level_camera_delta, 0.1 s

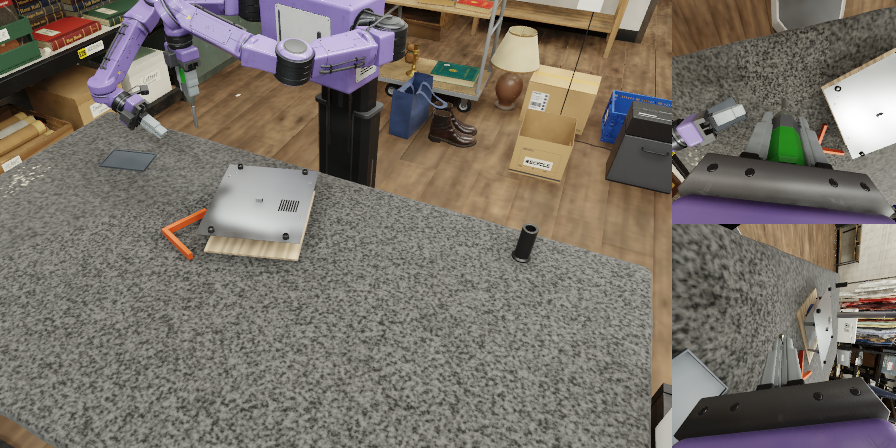R -519 808 1362, 79 52 -32, 49 -85 -17, 2. L -396 644 1323, 2 100 1, 68 0 -73, 33. Base. Camera 919, 1 65 76, 100 -1 0

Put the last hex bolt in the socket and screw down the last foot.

R516498501525521477501 L500499500500500500490 B500500500
